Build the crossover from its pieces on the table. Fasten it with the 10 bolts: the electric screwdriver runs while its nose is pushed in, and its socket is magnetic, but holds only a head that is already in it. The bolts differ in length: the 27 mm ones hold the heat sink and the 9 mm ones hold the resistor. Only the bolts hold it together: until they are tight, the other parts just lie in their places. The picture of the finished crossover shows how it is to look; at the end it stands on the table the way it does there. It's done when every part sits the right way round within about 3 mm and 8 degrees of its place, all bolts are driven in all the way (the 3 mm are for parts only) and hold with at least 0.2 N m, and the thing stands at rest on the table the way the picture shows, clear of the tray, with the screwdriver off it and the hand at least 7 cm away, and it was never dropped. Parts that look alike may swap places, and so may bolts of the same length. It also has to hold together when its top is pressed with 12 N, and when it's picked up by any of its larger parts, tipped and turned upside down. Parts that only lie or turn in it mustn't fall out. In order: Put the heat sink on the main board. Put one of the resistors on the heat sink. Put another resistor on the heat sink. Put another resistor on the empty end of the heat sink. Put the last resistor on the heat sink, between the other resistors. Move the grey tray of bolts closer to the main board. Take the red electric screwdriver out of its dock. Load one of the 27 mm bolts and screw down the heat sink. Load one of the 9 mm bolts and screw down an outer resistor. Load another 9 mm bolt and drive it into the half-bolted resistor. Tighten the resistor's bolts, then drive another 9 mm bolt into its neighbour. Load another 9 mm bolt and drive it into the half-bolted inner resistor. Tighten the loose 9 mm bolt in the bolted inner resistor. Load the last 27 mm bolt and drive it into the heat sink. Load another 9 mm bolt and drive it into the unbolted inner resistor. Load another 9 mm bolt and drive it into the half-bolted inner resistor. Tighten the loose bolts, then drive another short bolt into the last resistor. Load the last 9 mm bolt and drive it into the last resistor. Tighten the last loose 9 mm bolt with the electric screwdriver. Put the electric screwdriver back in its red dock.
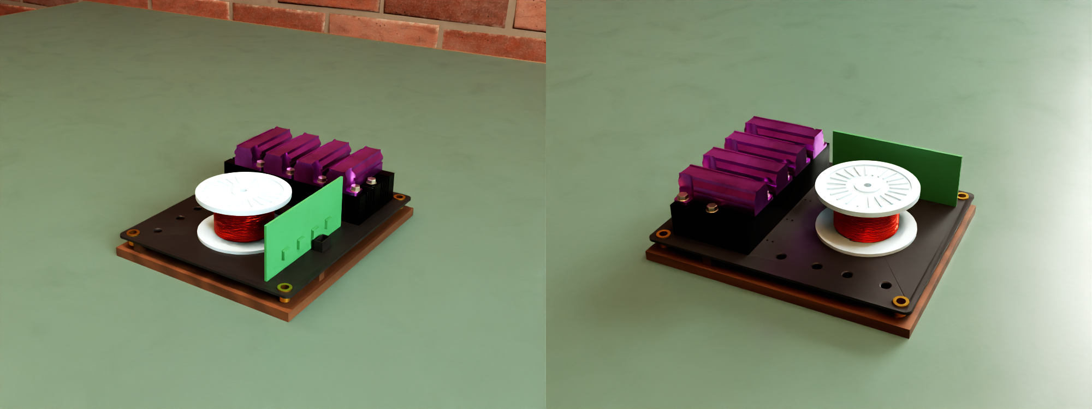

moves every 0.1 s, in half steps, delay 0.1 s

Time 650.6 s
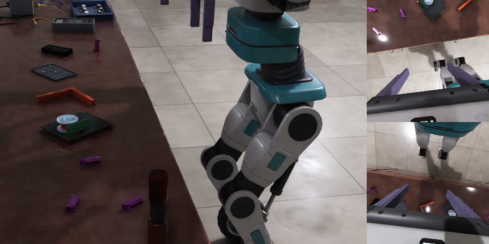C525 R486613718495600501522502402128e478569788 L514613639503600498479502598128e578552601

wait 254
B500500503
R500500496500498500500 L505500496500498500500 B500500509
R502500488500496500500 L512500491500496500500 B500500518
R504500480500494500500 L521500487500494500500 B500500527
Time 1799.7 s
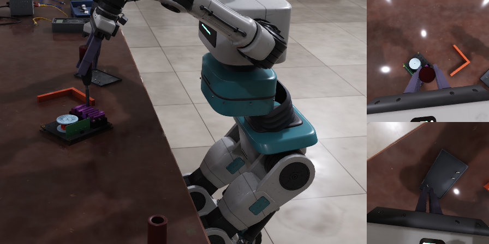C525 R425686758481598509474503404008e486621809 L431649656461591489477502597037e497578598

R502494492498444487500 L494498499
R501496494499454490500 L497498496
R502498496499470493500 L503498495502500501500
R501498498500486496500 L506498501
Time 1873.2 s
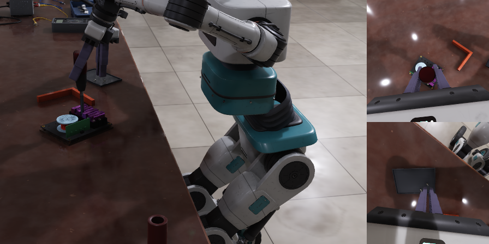C525 R436684735489599495561503421008e476625800 L428649645459591500504502600037e501585583

L498502499
hold
hold
hold
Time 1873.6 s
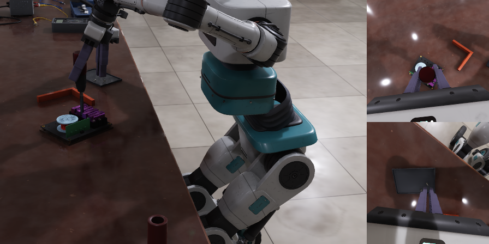C525 R436684735489599495561503421008e476625800 L428649645459591500504502600037e501585584

hold
hold
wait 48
R500502500500496500500
R500504500500492500500
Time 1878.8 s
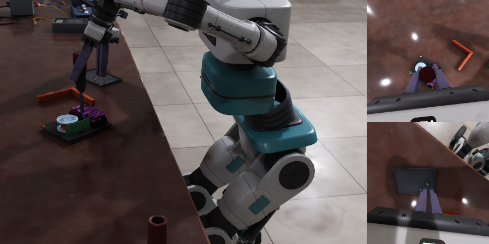C525 R436684735489599495562503422008e476625800 L428649645459591500504502600037e501585584

R501508503500484500500
R501510503500476500500
R502514501500474500500
R502516501500474500500
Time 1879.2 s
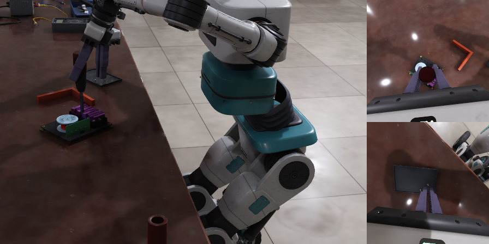C525 R435686735490599494572503431008e476626801 L428649645459591500504502600037e501585584

R500516500500480500500
R500516500500490500500
R500512500500496500500
R500508500
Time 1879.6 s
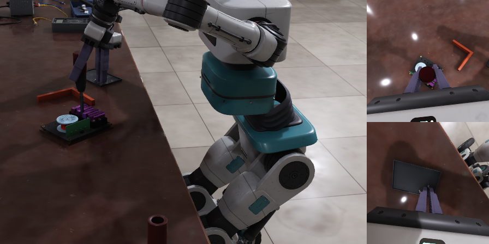C525 R435690735491599493580503440008e477627801 L428649645459591500504502600037e501585584

R500504500
R501502498
R501502498500500500492
hold
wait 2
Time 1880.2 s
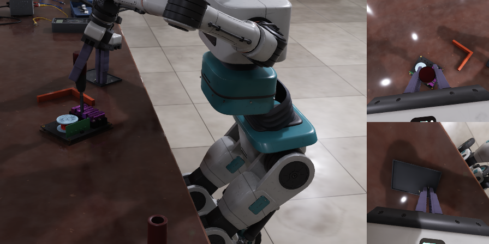C525 R435690735491599493580503440008e477628801 L428649645459591500504502600037e501585584

R500502500
hold
hold
hold
hold
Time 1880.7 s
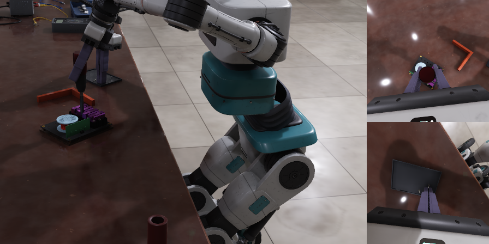C525 R435690735491599493580503440002e477628801 L428649645459591500504502600037e501585584

hold
hold
hold
hold
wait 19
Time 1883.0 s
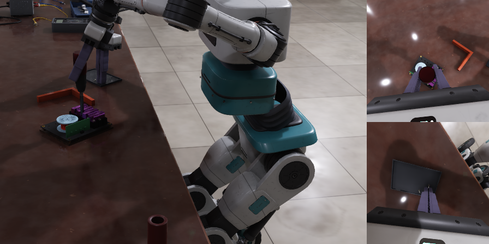C525 R435690735491599493580503440002e477628801 L428649645459591500504502600037e501585584

hold
hold
hold
hold
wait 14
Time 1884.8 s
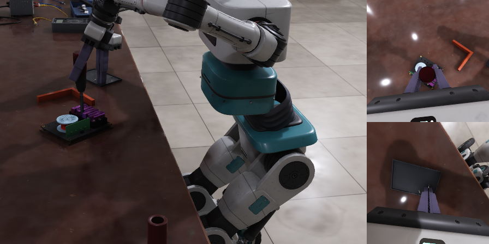C525 R435690735491599493580503440002e477628801 L428649645459591500504502600037e501585584

hold
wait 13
R500496500 L500500500
R502486501 L500504500
R501466494496508498500 L502510501
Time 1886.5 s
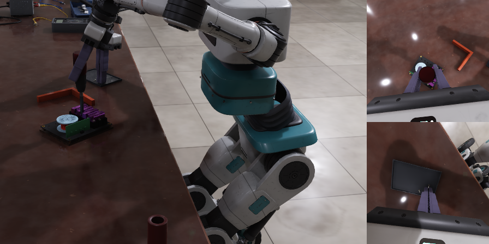C525 R435690735491599493580503440002e477628801 L428649645459591500504502600037e501585584

R497448480489520494500 L500516500
R488444455483536486500 L500518500
R481450426476554478500e466488463
R479460402475566470500 L500514500
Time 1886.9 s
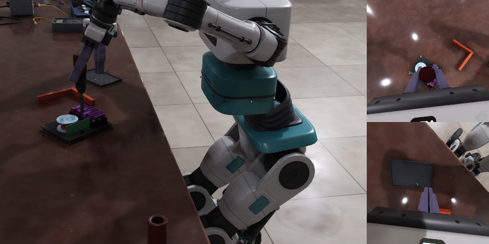C525 R435679728496599484566490425002e474625799 L428650645459591500504502600037e501586584

R478470390475568466500
R478478387476566464500 L500514500
R478482387478564461500
R477486389482560458500 L500514500
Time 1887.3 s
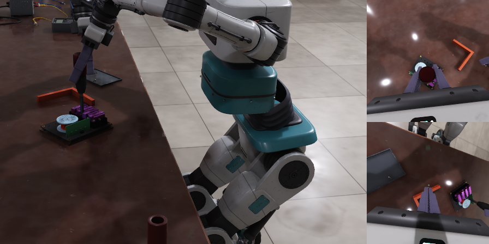C525 R431672699511592463508462408002e463626782 L428651645459591500504502600037e501585584

R476488391484558455500
R476488391485556453500
R477492389487554449500
R478496390490552447500
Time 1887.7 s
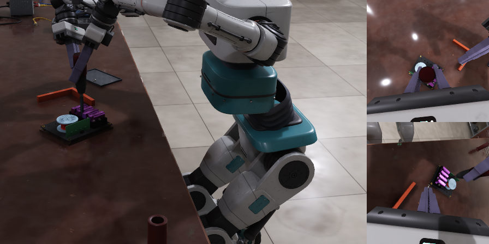C525 R426668677523582448461459418002e458629770 L428651645459591500504502600037e500585584

R480500391491548445500
R482506392492544443500
R486512392495542443500 L500514500
R495522406497532452500
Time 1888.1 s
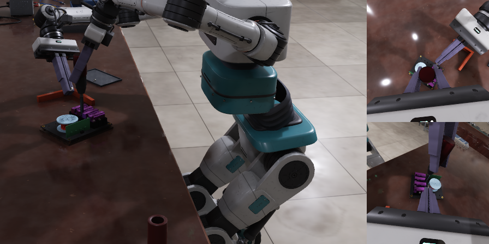C525 R422667651535566433422482441002e455633750 L428651645459591500504502600037e500585584

R504532427499522470500 L500514500
R506534451500512484500
R508526473499504493500
R505516487
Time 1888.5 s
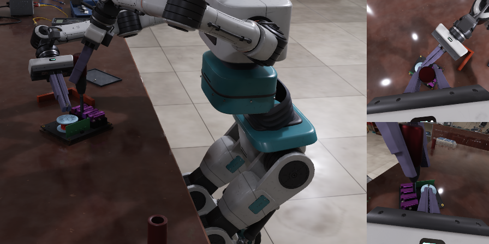C525 R423673637539557428412500452002e456636734 L428651645459591500504502600037e500586584

R501512494 L500514500
R501510498
R499510502 L500514500
hold
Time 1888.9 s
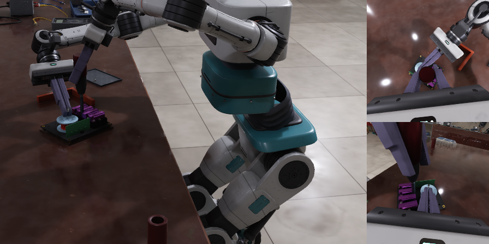C525 R424675635539556427412500452002e457638732 L428651645459591500504502600037e500586584

R499508502
hold
hold
R499508502502500501500
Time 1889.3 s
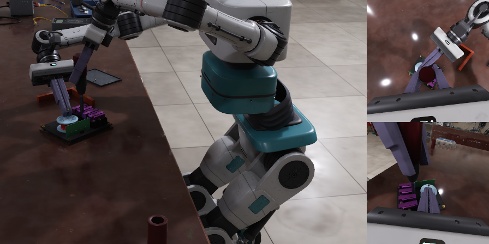C525 R424675636539556427412499452002e457638733 L428651645459591500504502600037e500586584

hold
L498512499
hold
hold
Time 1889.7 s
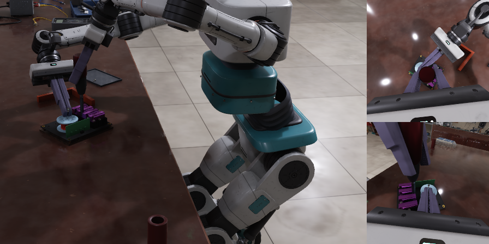C525 R424675636539556427412499453002e457638733 L428651645459591500503502600037e500586584

hold
hold
hold
hold
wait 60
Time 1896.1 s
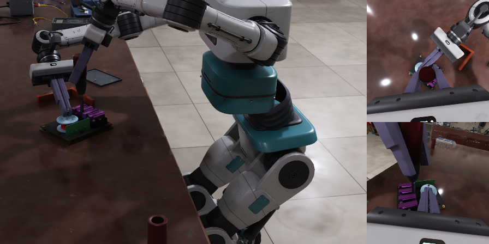C525 R424675636539556427412499453002e457638733 L428651645459591500504502600037e500586584

hold
hold
hold
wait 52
L500506500
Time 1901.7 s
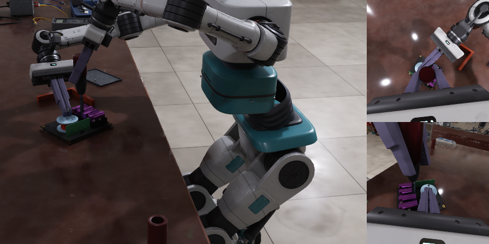C525 R424675636539556427412499453002e457638733 L428651645459591500504502600037e500586584

L500500500
L500488500
L502474501
L504460514
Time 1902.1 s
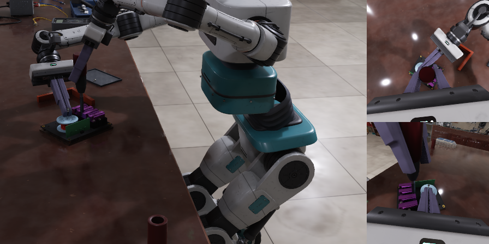C525 R424675636539556427412499452002e457638733 L428650645459591500504502600037e501585584

L508460527
L509478542
L511498550
L508518539
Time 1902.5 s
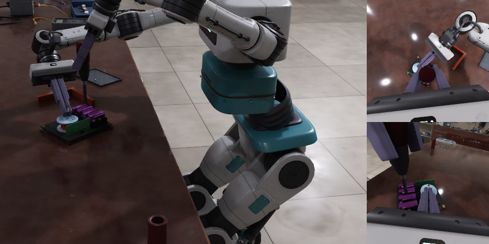C525 R424675636539556427412499452002e457638733 L430643652459591500504502600037e500582587

L505528521e492502514
L501526507
L499516502
L500510500
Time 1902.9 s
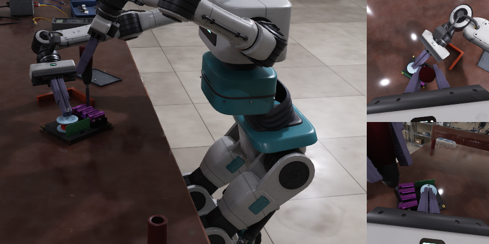C525 R424675636539556427412499452002e457638733 L431648656459591500504502600037e498582591

L500504500
L498502499
L498504499
hold
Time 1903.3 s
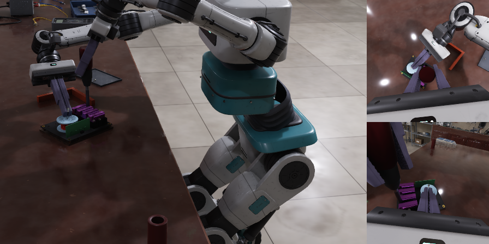C525 R424675636539556427412499452002e457638733 L431649656459591500504502600037e497583591

L500506500
hold
L500508500
hold
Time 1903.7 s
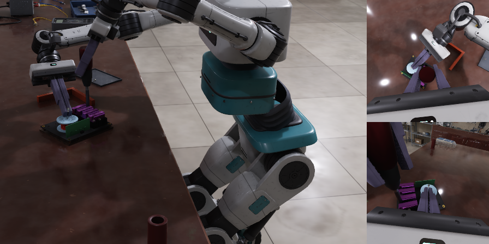C525 R424675636539556427412499452002e457638733 L431649656459591500504502600037e497583591

L500508500
L500508500
L500510500
hold
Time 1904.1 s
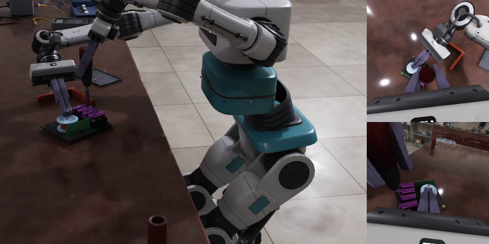C525 R424675636539556427412499452002e457638733 L431650656459591500504502600037e497583591

L500510500
hold
L500508500
hold
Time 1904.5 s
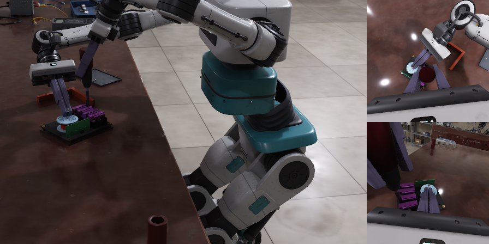C525 R424675636539556427412499452002e457638733 L431650656459591500504502600037e497583591

L500510500
L500512500
L500514500
L500516500
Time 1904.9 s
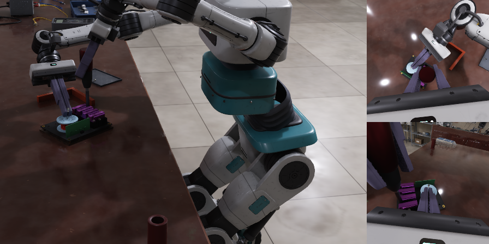C525 R424675636539556427412499453002e457638733 L431651656459591500504502600037e497583591

L500516500
L500516500
hold
L500516500
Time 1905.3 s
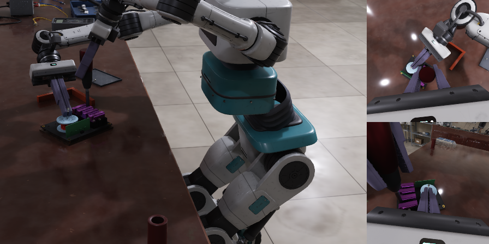C525 R424675636539556427412499453002e457638733 L431651656459591500504502600037e497583591

hold
hold
hold
hold
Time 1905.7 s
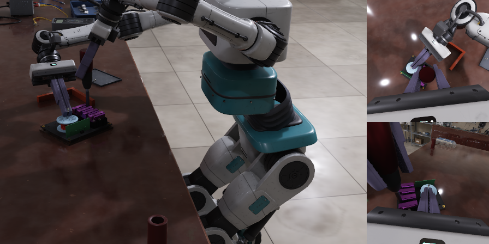C525 R424675636539556427412499453002e457638733 L431651656459591500504502600037e497584591

hold
hold
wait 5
L500510500
L500506500
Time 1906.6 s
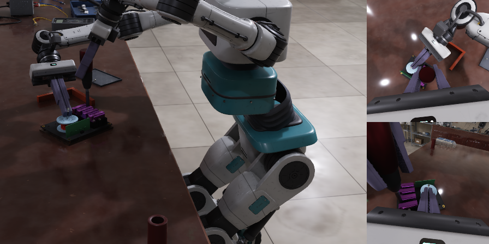C525 R424675636539556427412499453002e457638733 L431651656459591500504502600037e497584591

L500502500
L498500499
hold
hold
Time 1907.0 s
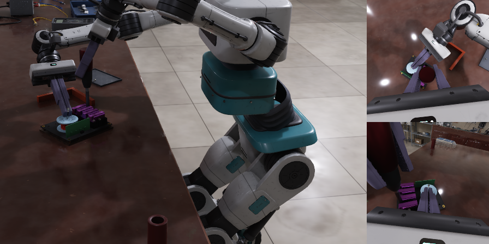C525 R424675636539556427412499453002e457638733 L431650656459591500504502600037e497583591

L500504500
hold
hold
hold
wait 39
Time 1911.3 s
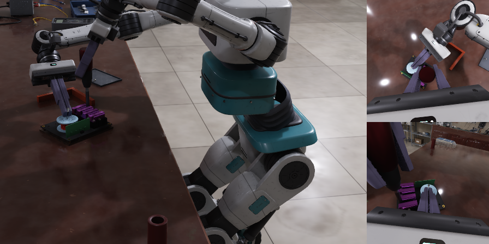C525 R424675636539556427412499453002e457638733 L431650656459591500504502600037e497583591

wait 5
L500502500
L498498499
L498490499
L500476500
R499508502 L499460502
L499454502
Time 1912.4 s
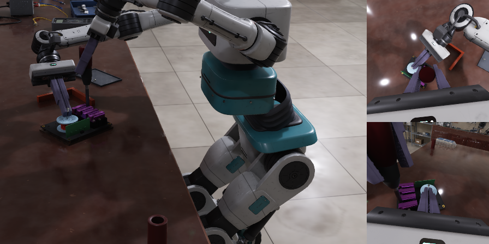C525 R424675636539556427412499452002e457638733 L431647656459591500504502600037e497583591

R498504504 L497454501
R495496509 L497452501
R492482518 L499452502
R490460526 L502452505500502500500e511478509
